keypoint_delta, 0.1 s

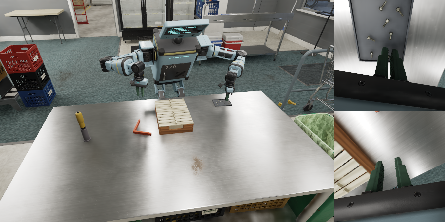R -194 742 1202, -1 100 -1, -97 -1 23, 22. L 505 892 1374, 0 100 0, 10 0 99, 6. Base. Camera 1681, 0 60 80, 100 0 0

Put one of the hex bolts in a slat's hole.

R500500500 L498462500496501494497501506 B500500500
